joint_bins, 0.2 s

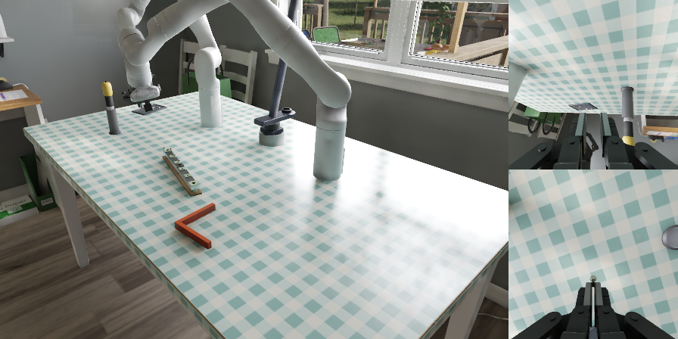R joints -61 18 -14 123 -3 47 120, 265 -526 903, -1 17 -99, 94 -33 -6, 2. L joints 46 46 13 76 -61 65 -81, 413 -225 957, -30 -64 -71, 94 -31 -12, 15. Camera 981 1032 1339, -59 -68 -44, -76 65 -1

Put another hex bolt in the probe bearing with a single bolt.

138 125 120 130 117 132 118 0 128 128 128 128 128 128 128 45
